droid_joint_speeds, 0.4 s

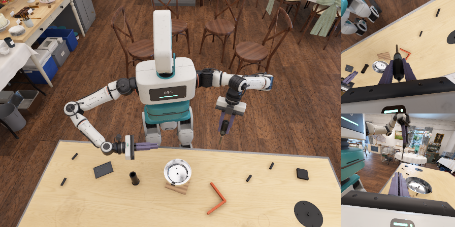R joints 54 75 -75 115 164 -48 78, 362 -101 1019, 0 99 -14, 100 0 0, 2. L joints 108 64 -69 118 108 -103 29, 396 248 1148, 26 -15 -95, 50 86 0, 30. Torso joints 367. Base. Camera 968 -67 2026, -63 6 -77, 13 99 -3

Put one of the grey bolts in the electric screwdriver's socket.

[-0.20, -0.06, 0.17, -0.04, -0.08, -0.01, 0.01, 0.96, -0.01, 0.01, 0.00, 0.01, 0.00, 0.01, 0.00, 1.00, 0.003, 0.000, 0.000, 0.000]
